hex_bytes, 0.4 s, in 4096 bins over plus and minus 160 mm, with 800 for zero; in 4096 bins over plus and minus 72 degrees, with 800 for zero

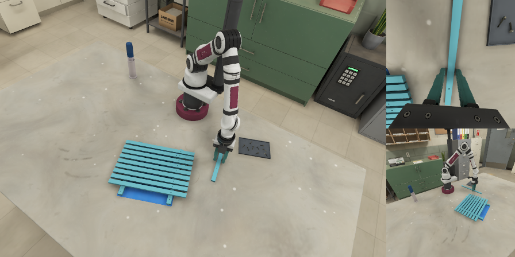R 195 889 600, 1 100 0, 95 -1 -31, 27. Camera 902, 7 75 65, 100 -9 0

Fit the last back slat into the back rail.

8007FE81C800800800FF1
